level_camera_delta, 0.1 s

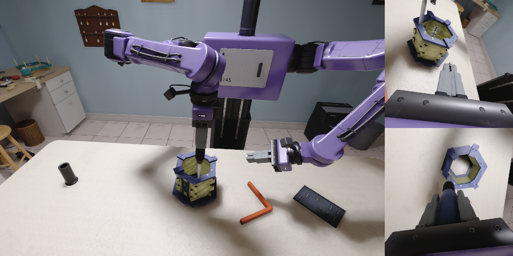R 29 320 419, 0 100 1, 8 -1 100, 35. L 208 440 473, -81 47 35, 23 -30 92, 2. Base. Camera 620, 1 56 83, 100 -1 0

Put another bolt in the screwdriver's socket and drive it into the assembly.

R500502499500500500490 L436496501489505523501 B500500500
